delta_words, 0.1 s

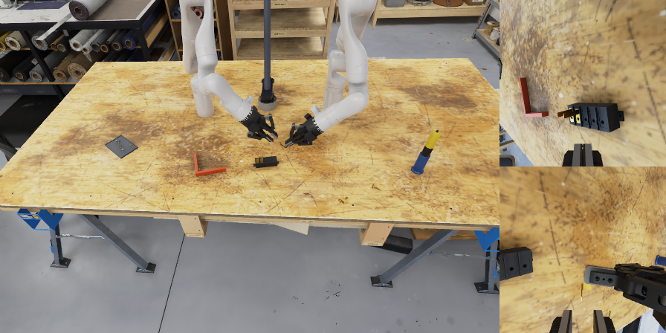R 41 791 913, 67 74 -5, 75 -66 8, 18. L 122 842 927, -74 67 6, 67 74 -6, 0. Camera 965, -4 73 69, 100 5 0

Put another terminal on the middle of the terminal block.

R right 6 down 8 away 1 tipaway 0 L close 1
